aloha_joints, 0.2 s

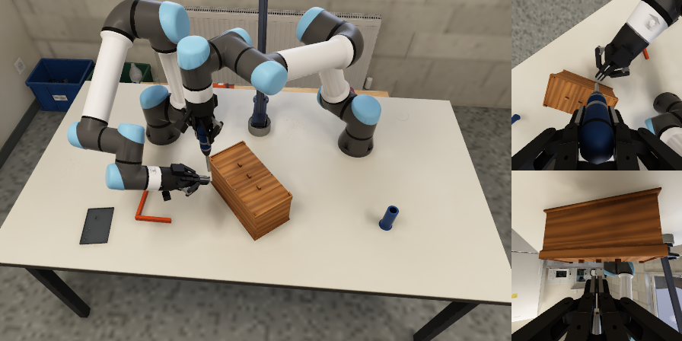R joints -8 9 110 72 41 35, 461 -158 209, -37 81 -45, -91 -42 -1, 2. L joints 44 25 50 76 90 14, 447 -133 411, 1 0 -100, -49 -87 0, 34. Camera 1195 72 1197, -62 -5 -78, -8 100 0
[0.762, 0.440, 0.868, 1.319, 1.579, 0.246, 0.39, -0.137, 0.158, 1.926, 1.263, 0.720, 0.607, 0.02]

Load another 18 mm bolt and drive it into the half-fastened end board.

[0.760, 0.432, 0.902, 1.352, 1.573, 0.287, 0.28, -0.137, 0.158, 1.926, 1.263, 0.720, 0.607, 0.00]
